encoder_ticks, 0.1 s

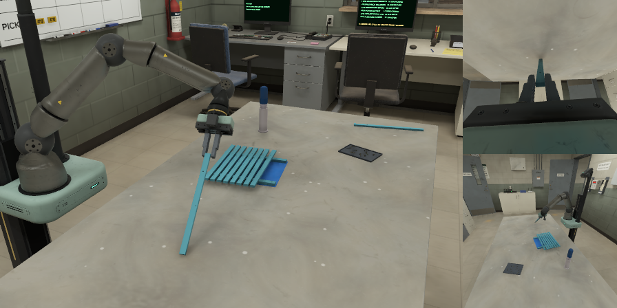R joints -45 41 -18 78 -30 80 119, 574 183 193, 13 -69 -72, 98 18 0, 17. Torso joints 429. Base. Camera 1147 -813 725, -41 81 -42, 90 44 -2
1537,2512,1842,2938,1703,2963,3402,17,429,0,0,2048

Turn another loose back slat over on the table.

1563,2513,1881,2947,1778,2904,3402,13,429,0,0,2048
